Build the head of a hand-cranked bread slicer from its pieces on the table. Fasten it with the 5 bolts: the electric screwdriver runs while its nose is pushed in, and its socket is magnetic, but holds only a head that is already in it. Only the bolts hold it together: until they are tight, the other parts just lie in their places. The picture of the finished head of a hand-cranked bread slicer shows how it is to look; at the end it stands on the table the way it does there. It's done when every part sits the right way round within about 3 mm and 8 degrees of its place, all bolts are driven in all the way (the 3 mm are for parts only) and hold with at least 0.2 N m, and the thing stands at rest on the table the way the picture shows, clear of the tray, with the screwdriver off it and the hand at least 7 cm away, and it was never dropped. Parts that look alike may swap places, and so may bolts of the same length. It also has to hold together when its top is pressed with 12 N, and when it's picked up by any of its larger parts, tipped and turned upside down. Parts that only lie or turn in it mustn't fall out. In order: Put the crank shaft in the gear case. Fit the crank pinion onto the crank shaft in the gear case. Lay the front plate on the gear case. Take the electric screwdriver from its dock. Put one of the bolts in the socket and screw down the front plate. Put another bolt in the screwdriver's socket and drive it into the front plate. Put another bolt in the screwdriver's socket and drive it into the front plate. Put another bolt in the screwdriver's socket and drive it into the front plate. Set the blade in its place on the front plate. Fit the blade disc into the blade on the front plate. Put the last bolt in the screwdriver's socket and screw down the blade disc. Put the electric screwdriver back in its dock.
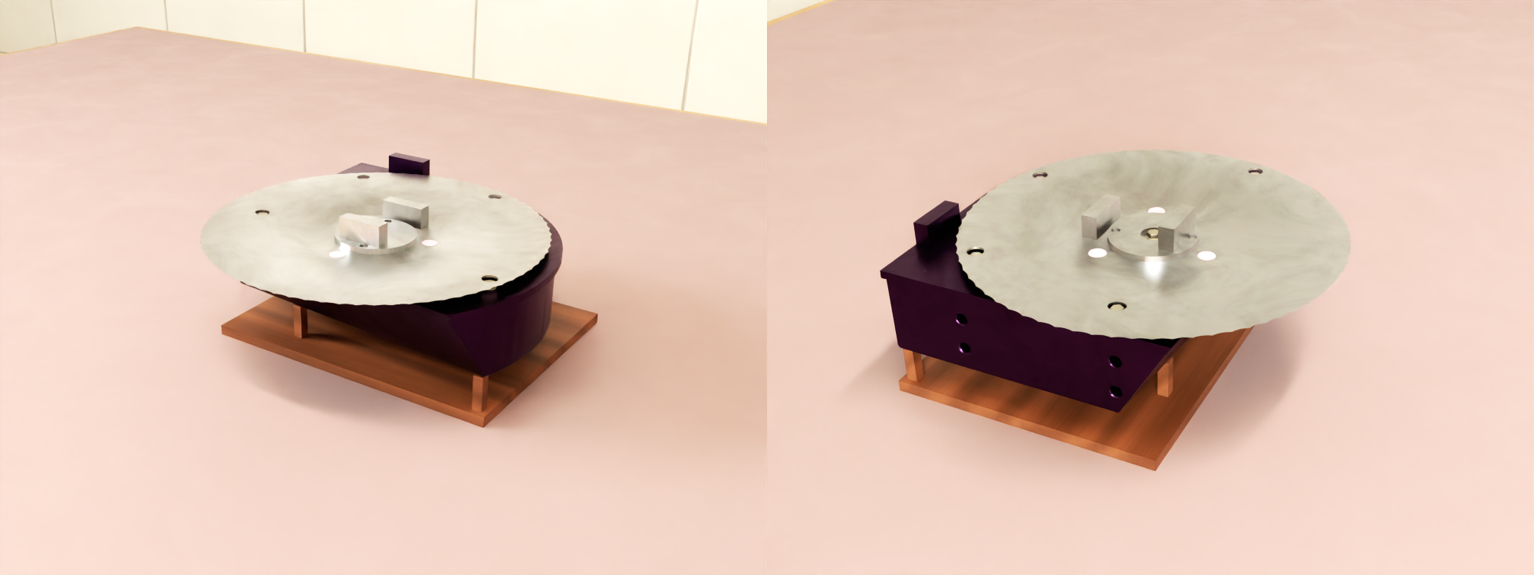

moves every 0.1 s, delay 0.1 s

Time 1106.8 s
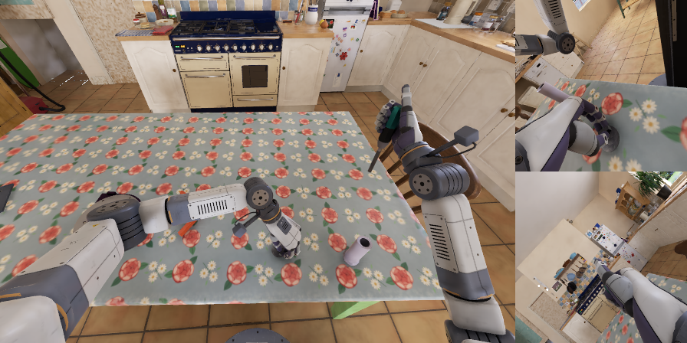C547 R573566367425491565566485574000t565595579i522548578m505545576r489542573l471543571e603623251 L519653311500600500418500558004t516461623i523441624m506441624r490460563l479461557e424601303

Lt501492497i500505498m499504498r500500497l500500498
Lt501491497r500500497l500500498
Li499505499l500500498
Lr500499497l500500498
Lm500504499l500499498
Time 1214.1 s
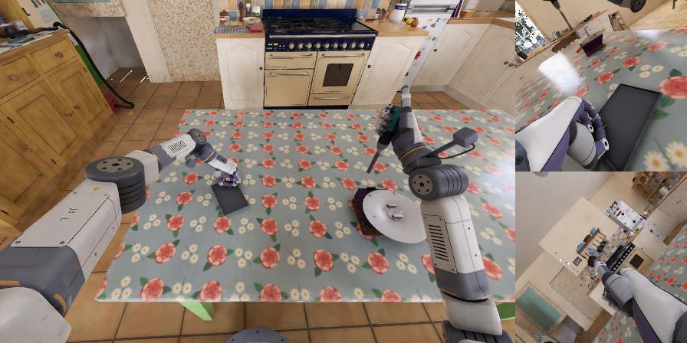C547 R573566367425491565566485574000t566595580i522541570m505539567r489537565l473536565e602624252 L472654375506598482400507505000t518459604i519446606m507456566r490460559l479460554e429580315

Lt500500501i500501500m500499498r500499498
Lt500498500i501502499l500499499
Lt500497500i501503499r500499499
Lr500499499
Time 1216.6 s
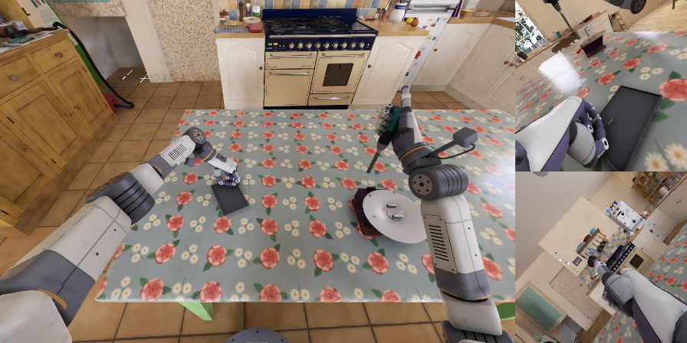C547 R573566367425491565566485574000t566595580i522541570m505539567r489537565l473536565e602624251 L472653374506598482400507505000t518460605i519446607m507457567r490459559l479460554e428588311

L497492499m500500505r500500504l500500502
L494489497l500500502
L491489493
L490491493
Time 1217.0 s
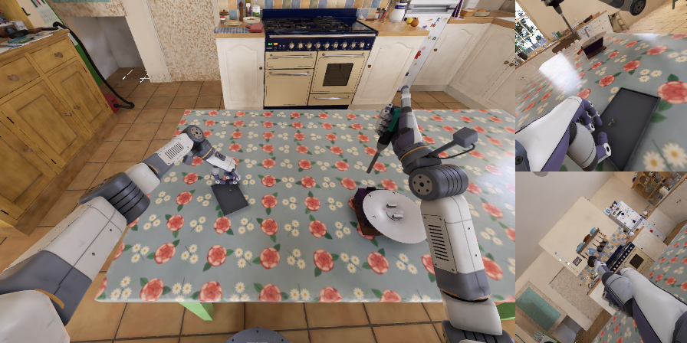C547 R573567367425491565566485574000t566595580i522541570m505539567r489537565l473536565e602624251 L470650374506598482400507505004t518467606i518439608m507457574r490460566l479461559e424588311

hold
hold
hold
hold
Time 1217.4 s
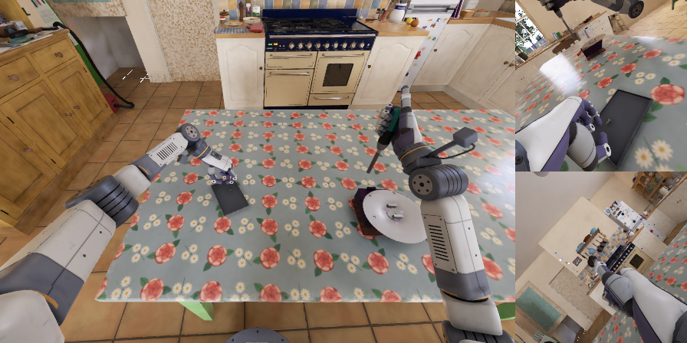C547 R573566367425491565566485574000t566595580i522541570m505539567r489537565l473536565e602624251 L468648372506598482400507505004t518467606i518439608m507457574r490460566l479461560e420589309

hold
hold
hold
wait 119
L502501496500496500500
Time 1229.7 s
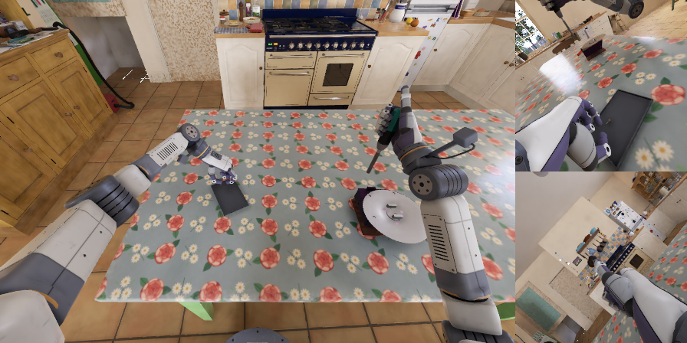C547 R573566367425491565566485574000t566595580i522541570m505539567r489537565l473536565e602624251 L468648372506598482400507505004t518467606i518439608m507457574r490460566l479461560e420589309

L505501491500493500500
L505501489500492500500
L504501490500492499500
hold
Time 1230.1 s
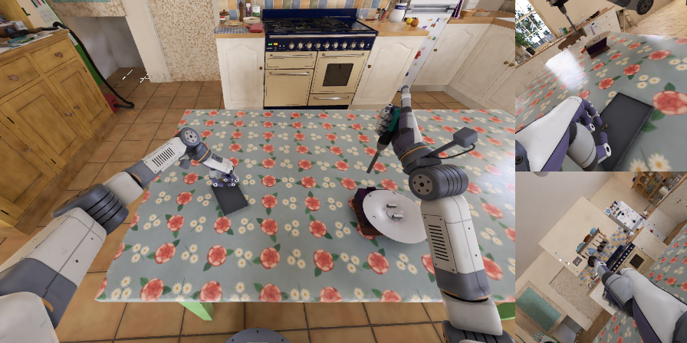C547 R573566367425491565566485574000t566595580i522541570m505539567r489537565l473536565e602624251 L470648369507598483400506495004t518467606i518439608m507457574r490460566l479461560e414591306

hold
L500499500500500500500
hold
L500500499
hold
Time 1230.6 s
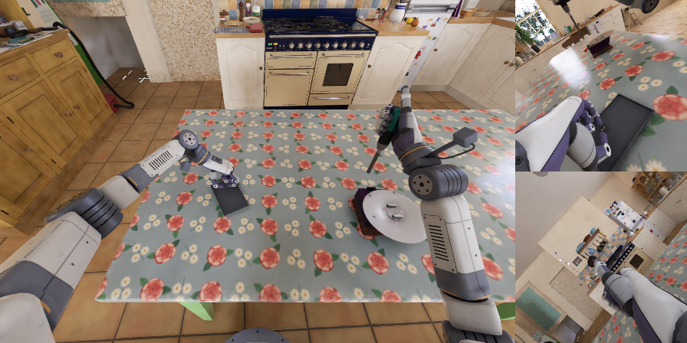C547 R573567367425491565566485574000t566595580i522541570m505539567r489537565l473536565e602624251 L470648368508598483401507492004t518467606i518439608m507457574r490460566l479461560e411592304

hold
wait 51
L502503501
L506507503
L508509504
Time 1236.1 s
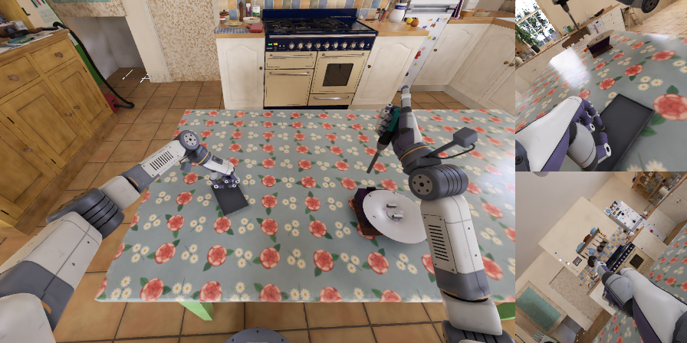C547 R573566367425491565566485574000t566595580i522541570m505539567r489537565l473536565e602624251 L471649368508598483401507492004t518467606i518439608m507457574r490460566l479461560e412593304

L506509504
L503508502500501500500
L500508501
L500505500
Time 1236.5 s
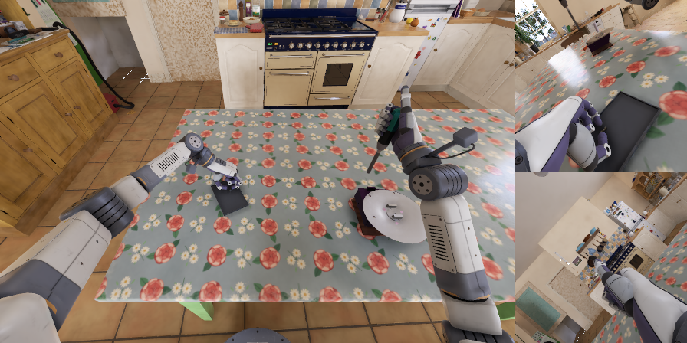C547 R573567367425491565566485574000t566595580i522541570m505539567r489537565l473536565e602624251 L473653370508598483400507493004t518467606i518439608m507457574r490460566l479461560e416594305

L500502500
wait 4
L500501500
L500502500
L500503500t499500501
L500504500
hold
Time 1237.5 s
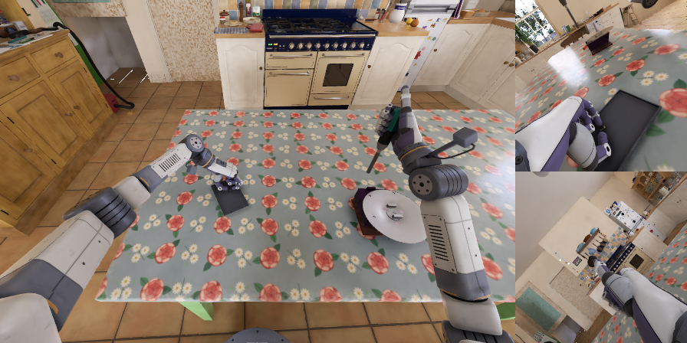C547 R573566367425491565566485574000t566595580i522541570m505539567r489537565l473536565e602624252 L473654370508598483400507493004t518467606i518439608m507457574r490460566l479461560e417594306

hold
Lt499500501i500501500
L500503500500500500500t499497500i500503499m500499498r500500498l500500499
Lt500495498i501505497m500500497r500500497l500500497
Lt500495498i501505497m500500497
L500503499t500496499m500500497r500500497l501500497
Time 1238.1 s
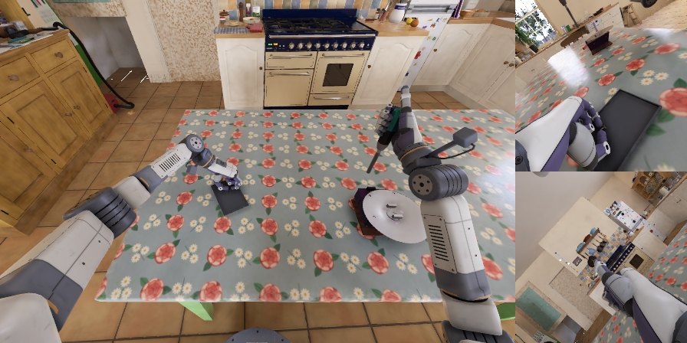C547 R573567367425491565566485574000t566595580i522541570m505539567r489537565l473536565e602624251 L473654370508598483400507493000t518463604i519442606m507457572r490460564l479461558e417594305

Lt500498500i500502500m500500497r500500497l501500498
L500502499t500500501m500500497r500500497l500500498
Lt500499501i500502501m500500497r500500497l500500498
Lt500499501i500502500m500500497r500500497l500500498
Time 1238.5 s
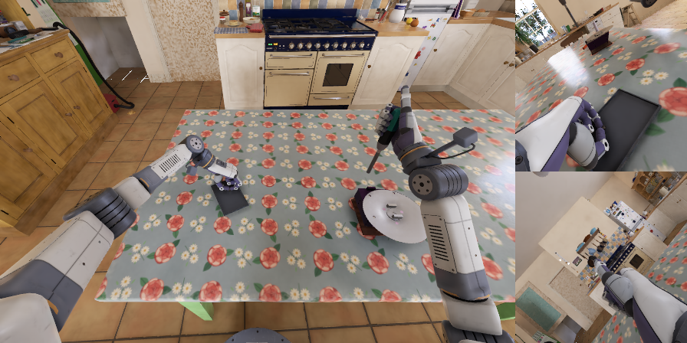C547 R573566367425491565566485574000t566595580i522541570m505539567r489537565l473536565e602624251 L473655370508598483400507493000t518460603i519445605m507457569r490460561l479461555e417594305

L500503500t500498501i500502500m500500497l500499498
Li500503499m500500497r500499497l500499498
Li500502500
Rr500501496 Lt500498500i500503499m500499498l500499498
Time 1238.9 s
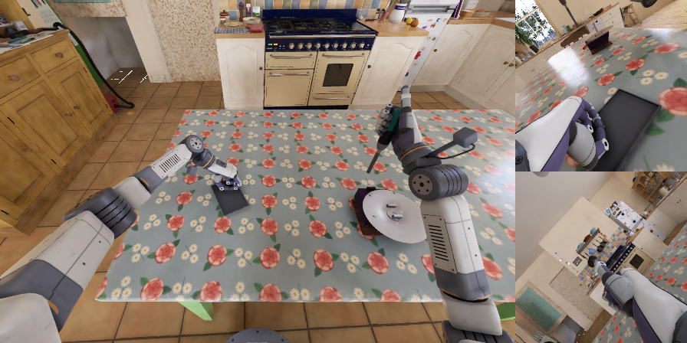C547 R573566367425491565566485574000t566595580i522541570m505539567r489537565l473536565e602624252 L473654370508598483400507493000t518460604i519446606m507457565r491459558l479460552e417594306

Lt500497500r499499499
hold
Lm500499499r499498499l500499500
Li501503499
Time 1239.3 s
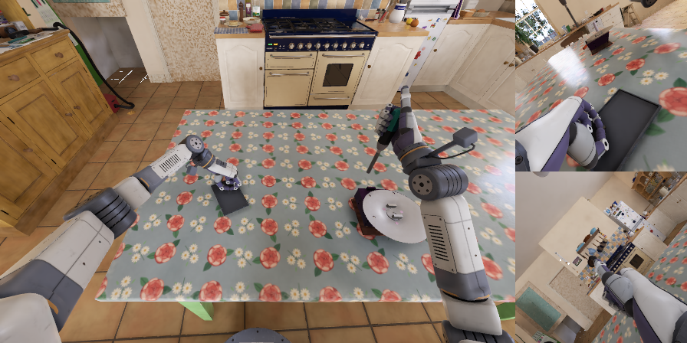C547 R573566367425491565566485574000t566595580i522541570m505539567r489536565l473536565e602624252 L473654370508598483400507493000t518460604i519446606m507456563r490458556l479459551e417594306

hold
hold
Le519526490
Lt500496499i500504498
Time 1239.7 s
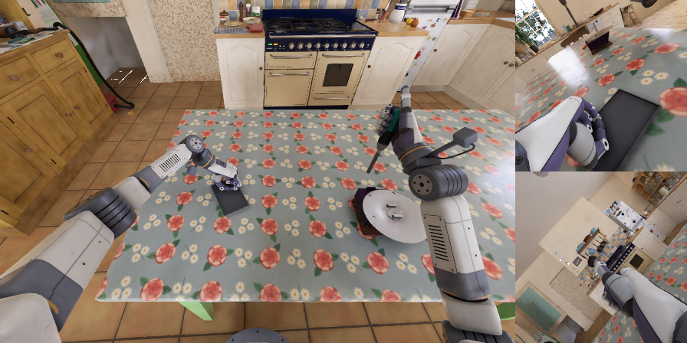C547 R573566367425491565566485574000t566595580i522541570m505539567r489536565l473536565e602624252 L473654370508598483400507494000t518460604i520446607m507455563r490457556l478458551e417594306

L500502499t500495498
L499499499i500505498
L499495500
L500491500t501495498
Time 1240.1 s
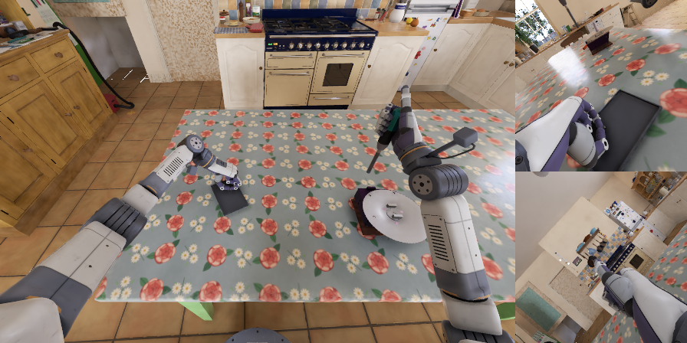C547 R573566367425491565566485574000t566594580i522541570m505539567r489536565l473536565e602624251 L473654370508598483400507493000t518459605i519446607m507455563r490457556l478458551e422600303

L501488500t501494497i501506497
L500488500
L500492500
hold
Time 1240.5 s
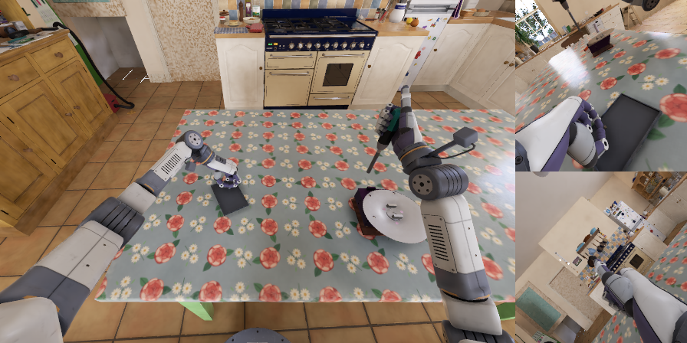C547 R573566367425491565566485574000t566595580i522541570m505539567r489536565l473536565e602624251 L473649370508598483400507493000t518459605i519447607m507455563r490457556l478458551e420600303

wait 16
Li501505497
hold
hold
hold
hold
hold
hold
hold
hold
hold
hold
hold
hold
hold
hold
hold
Lt501493496i501505498
hold
hold
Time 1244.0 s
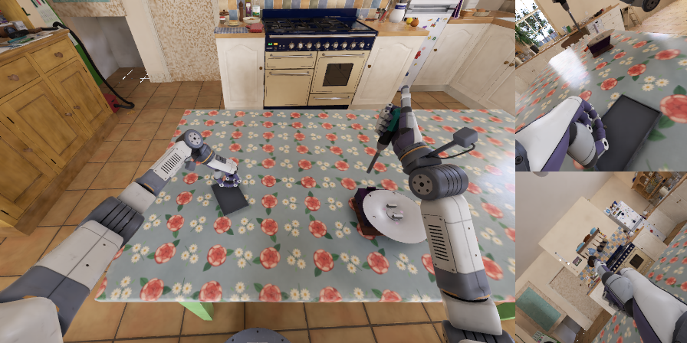C547 R573566367425491565566485574000t566594580i522541570m505539567r489536565l473536565e602624251 L473649370508598483400507493000t518459605i519446607m507455563r490457556l478458551e420600303

hold
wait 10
R498497499 L499497500
R491490497500497500500 L499489500499499500500
R483482494500494500500 L500481500497496500500
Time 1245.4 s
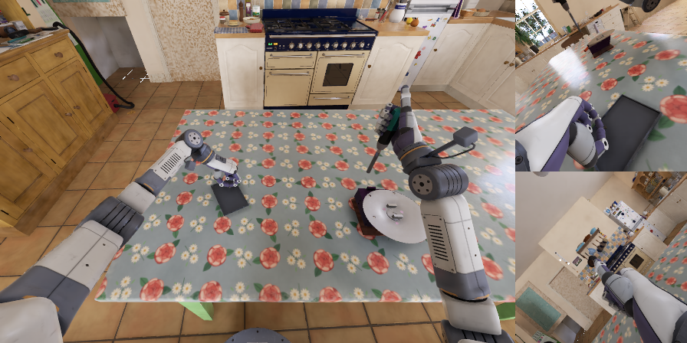C547 R572566367425490565566485574000t566595580i522541570m505539567r489536565l473536565e602624251 L473648370508598483400507493000t518459605i519447607m507455563r490457556l478458551e420599303

R476475492500492499500 L502480497493492499500
R472471491500490499500 L503483494489488498500
R469471491500489500500i500500496 L504488494487486497500
R468472490500488500500 L504491495487486496500
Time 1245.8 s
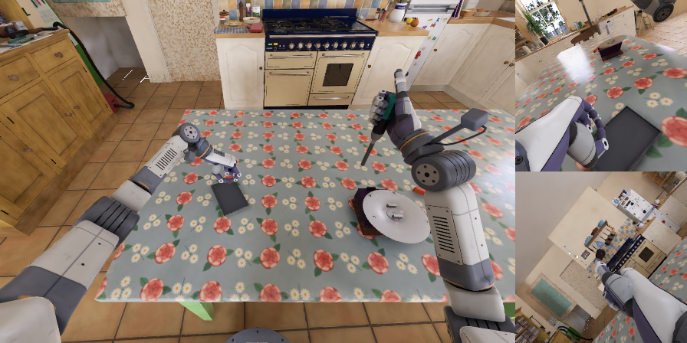C547 R561555363417490555556484582000t566594580i522541570m505539567r489536565l473536565e604621257 L474641368513595473402507479000t518459605i519447607m507455563r490457556l478458551e418599303

R468473490500488500500 L505492495487486496500
R468474489500488500500 L505493494487485495500
R466476489500487500500 L504492493487485494500
R464477490500487499500 L503492493488485494500
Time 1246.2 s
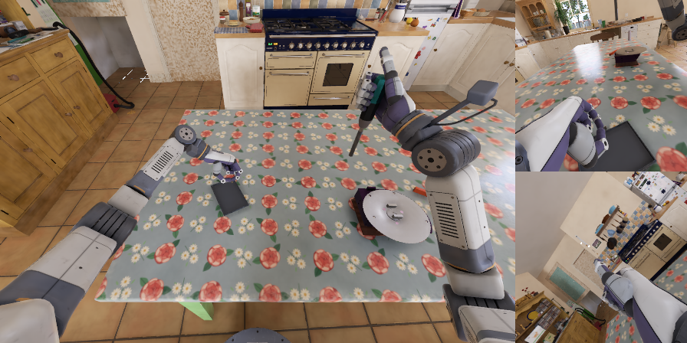C547 R547544358409489539541485590000t566594580i522541570m505539567r489536565l473536565e606616266 L477637365526587459410507457000t518459605i519447607m507455563r490457556l478458551e417601301

R463479490500487500500 L502492493488485494500
R463481488500486500500 L502492492488486493500
R463482487500486500500 L502491493489486492500
R463482487501486500500 L504491493490485491500
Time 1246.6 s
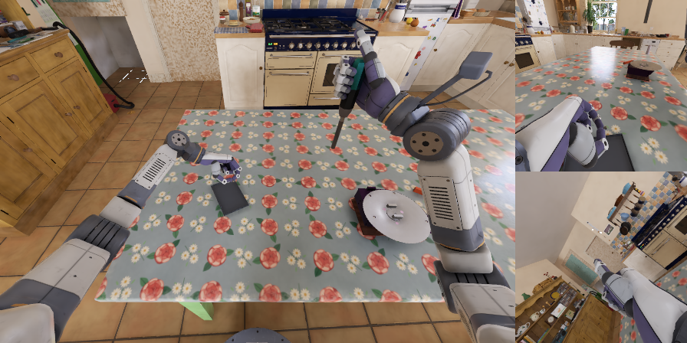C547 R531536353403488521522485596000t566594580i522541570m505539567r489536565l473536565e605611276 L479633362544576452422506438000t518459605i519447607m507455563r490457556l478458551e413605295

R463485487500486500500 L503491493490485491500e488512482
R462487486500486500500 L502492493490485490500
R460488486500486500500 L503492493491485489500
R460489487501486500500 L503492492491486489500
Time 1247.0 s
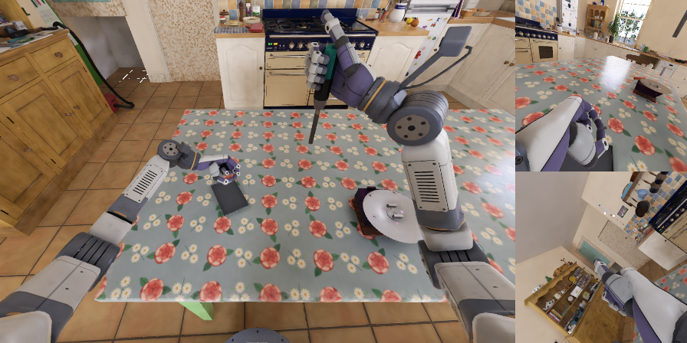C547 R515529346401487500502485599000t566594580i522541570m505539567r489536565l473536565e600607286 L481628359564562454438505422000t518459605i519447607m507455563r490457556l478458551e408611288

R459491488501486500500 L503491492492485489500
R459493489500486500500 L504491492493485488500
R459494488500485500500 L505492491493486488500
R459496487500485500500i500500496 L505492490494486487500
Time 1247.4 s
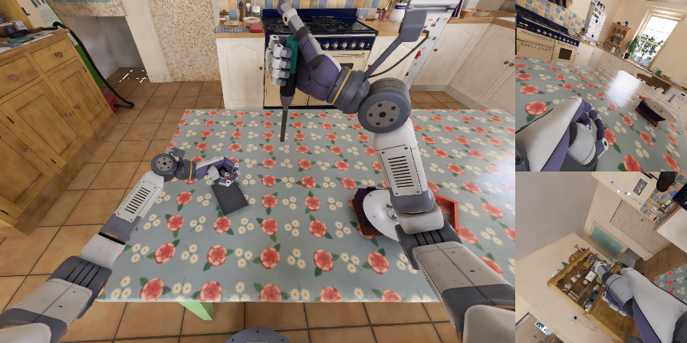C547 R498526341403487480482484597000t566594580i522541570m505539567r489536565l473536565e590604296 L483624356582545464457505410000t518459606i519447607m507455563r490457556l478458551e406617277

R459502489500486500500 L504492491495485487500
R461506490500487500500 L504493491495485487500
R469506492500490500500 L504494491496485487500t502493495
R479505494500493500500 L505494490497485486500
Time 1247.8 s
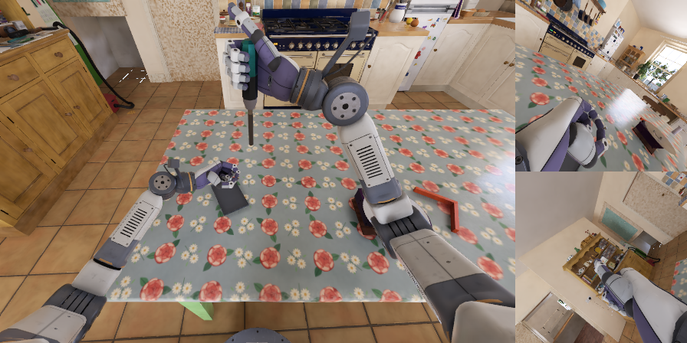C547 R481527335409486460463484591000t566594580i522541570m505539567r489536565l473536565e579603302 L486620353594526480478503402000t518459606i519447607m507455563r490457556l478458551e405623265

R491503497 L506493490497486486500
L506493490498486486500
L506493490499485486500
L506493490500485486500
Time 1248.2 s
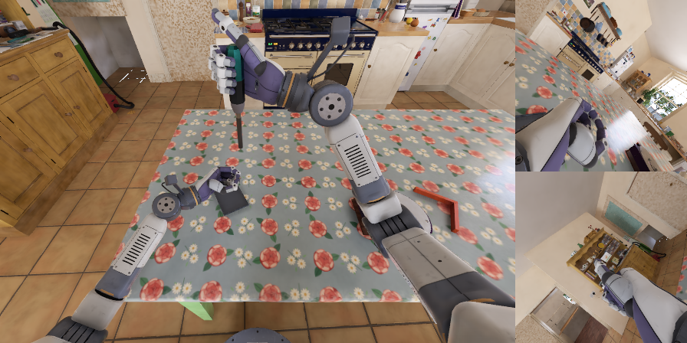C547 R477528334411485457459484590000t566594580i522541570m505539567r489536565l473536565e575603302 L488616350600506500500502400000t518459606i519447607m507455563r490457556l478458551e409630252

L507492491500485486500i501504498
L508492492500486487500
R500499500501500500500 L512491495501489490500
L515490498501493494500
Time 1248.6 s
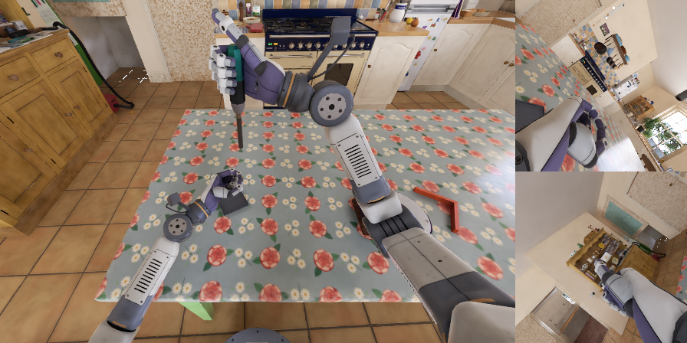C547 R478528334411485457459484590000t566594580i522541570m505539567r489536565l473536565e575603303 L491612347597487521521500402000t518459605i520447607m507455563r490457556l478458551e419635239

R500500500 L515489501500497497500e517503501
L513491503e510501505
hold
L502499501
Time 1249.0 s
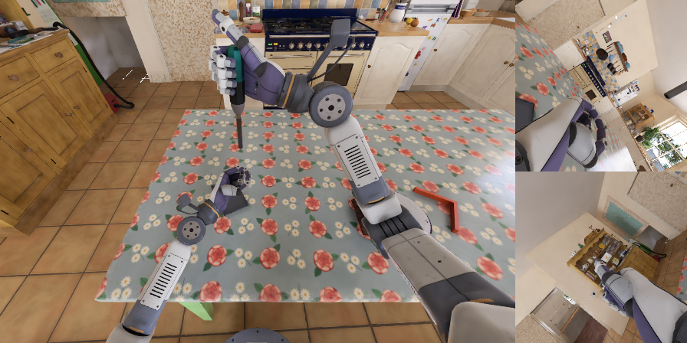C547 R478529334411485457459483590000t566594580i522541570m505539567r489536565l473536565e575604302 L496608348595483525526500403000t518459605i520447607m507455563r490457556l478458551e427637238

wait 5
Lt501492495
Li500504499
hold
hold
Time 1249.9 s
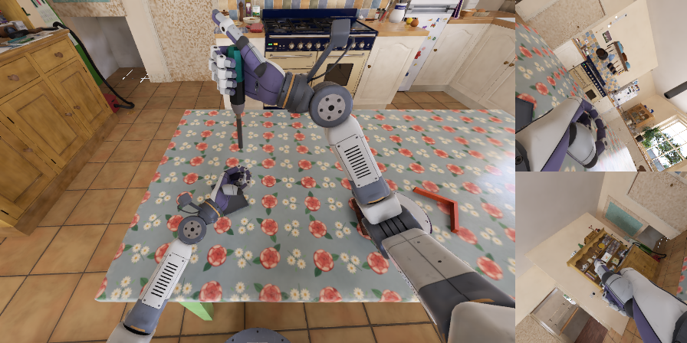C547 R478529334411485457459483590000t566594580i522541570m505539567r489536565l473536565e575604302 L497608348595483525526499403000t518459606i520447607m507455563r490457556l478458551e427637238

Lt501493495
Lt500495498i501507495
hold
hold
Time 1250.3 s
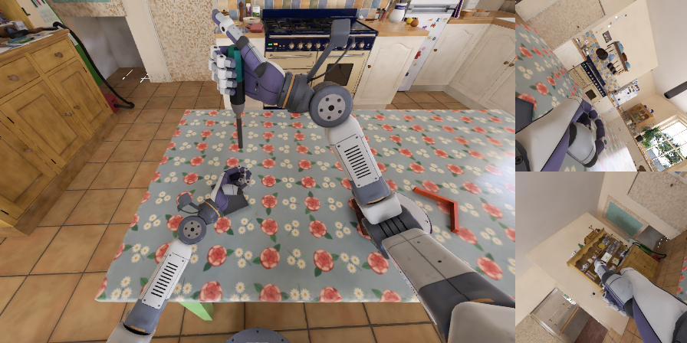C547 R478529334411485457459483590000t566594580i522541570m505539567r489536565l473536565e575604302 L497608348595483525526499403000t518457604i519447608m507455563r490457556l478458551e427637238

Li501506497
hold
hold
hold
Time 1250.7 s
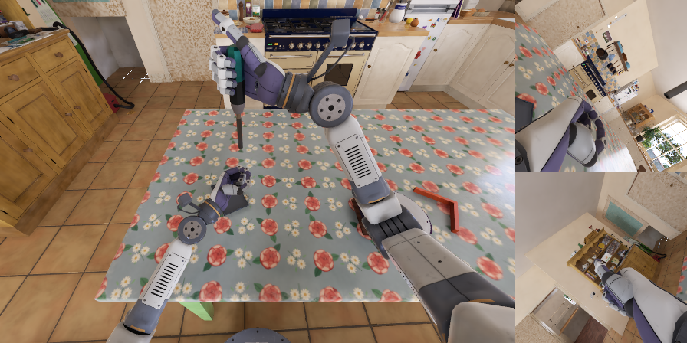C547 R478529334411485457459483590000t566594580i522541570m505539567r489536565l473536565e575604302 L497608348595483525526499403000t518457605i519448607m507455563r490457556l478458551e427637238

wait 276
Lt500497499i501504498m500500499r500499499l500500499
Lt500498499i501503498m499500500r500499500l500500499
Lm500500501r500500501l500500501
Ll501501501
Lm500500502r500501501
hold
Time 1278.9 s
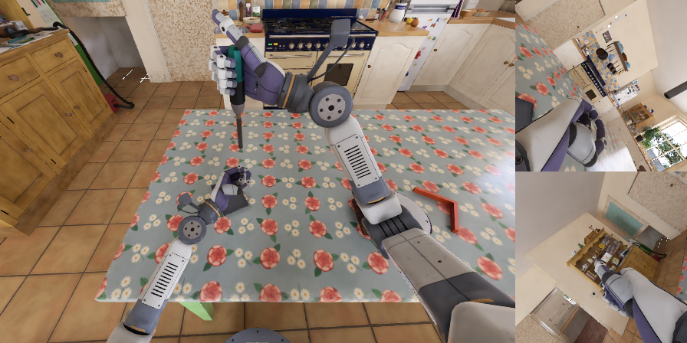C547 R478529334411485457459483590000t566594580i522541570m505539567r489536565l473536565e575604302 L497608348595483525525499403000t518457605i520448608m507455563r490457557l478459551e427637238

hold
Ll500500501
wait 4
L499502500500503503500
L497506500499508509500
L494511500498514516500
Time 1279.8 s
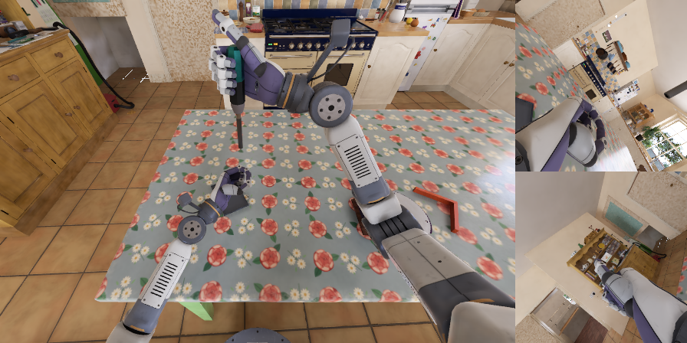C547 R478528334411485457459483590000t566594580i522541570m505539567r489536565l473536565e575604302 L496609348596485524524500403000t518457605i520448608m506455564r490457557l478459552e426637239

L492515500498519522500
L492517501499521525500
L492517501501522527500
L492517500503523527500
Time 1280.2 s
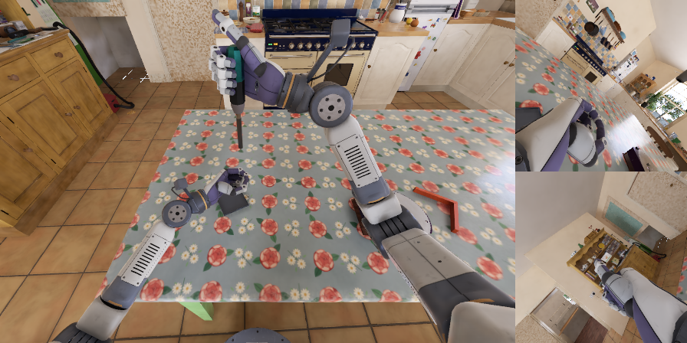C547 R478529334411485457459484590000t566594580i522541570m505539567r489536565l473536565e575604302 L494616347599513500500501400000t518457605i520448608m506455564r490457557l478459552e410630251

L491517500505523526500
L492517500507523525500
L494517500509522525500
L496518499511522525500
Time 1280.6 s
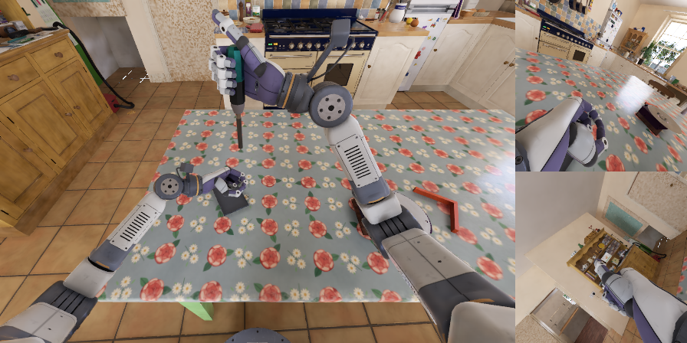C547 R478529334411485457459484590000t566594580i522541570m505539567r489536565l473536565e575604302 L490625346582549471466501406000t518457605i520448608m506455564r490457557l478459552e401620267

L497519497513522523500
L497519496515522521500
L496518496517523520500
L496518496518523519500
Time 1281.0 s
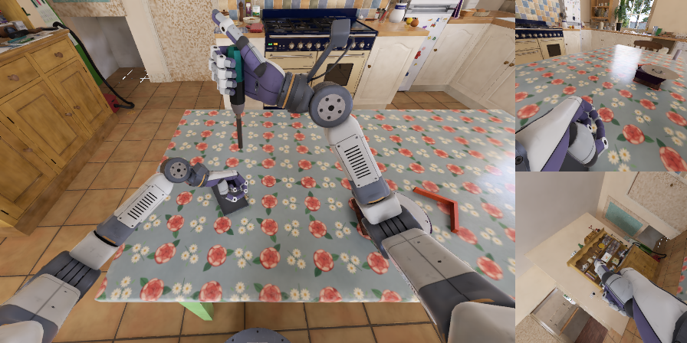C547 R478529334411485457459484590000t566594580i522541570m505539567r489536565l473536565e575604302 L487634345549579462438501422000t518457605i520448608m506455564r490457557l478459552e401613279

L496519495520522517500
L497522494519520514500
L497526494516516511500
L497526496510510507500
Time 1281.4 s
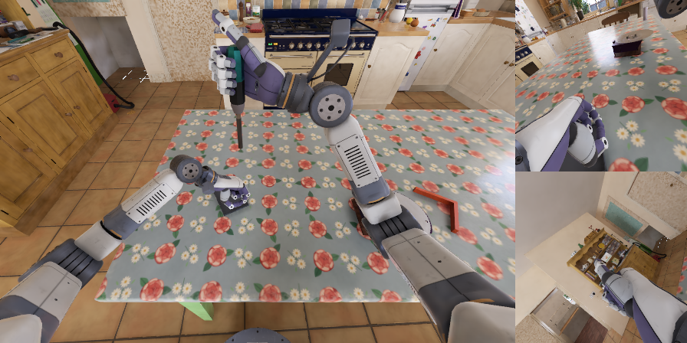C547 R478529334411485457459484590000t566594580i522541570m505539567r489536565l473536565e575604302 L484643343516596476416501446000t518457605i520448608m506455564r490457557l478459552e401610283

L498523499505505503500
L500516501
L501508501
Rm500501495
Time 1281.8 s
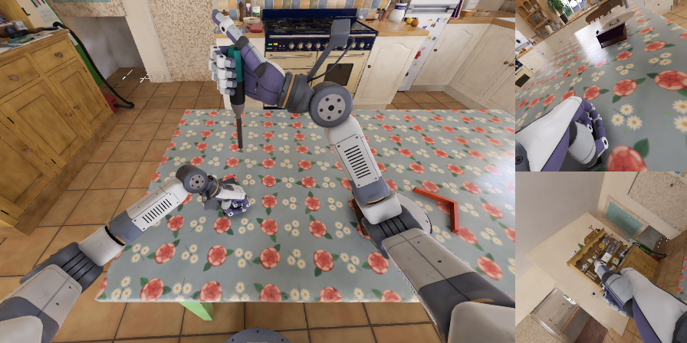C547 R478529334411485457459484590000t566594580i522541570m505539567r489536565l473536565e575603302 L483653343508598484411500455000t518457605i520448608m506455564r490457557l478459552e402611281

hold
hold
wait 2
Ri500500496 L500501500t501492496i501508495m500501501r500500501l501500501
L499503502t502485491i503514490
